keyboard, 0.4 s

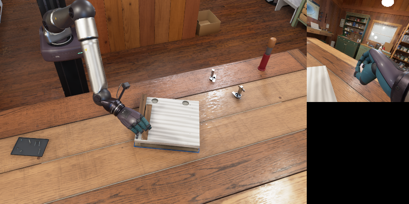R -9 892 665, 64 74 -20, 47 -58 -66, 0, tips 18 41 106, 19 53 107, 7 44 68, -10 42 61, -21 40 55. Base. Camera 1087, 1 74 68, 100 -1 0

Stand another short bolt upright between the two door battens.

> d13 f34 w66 q13 j11
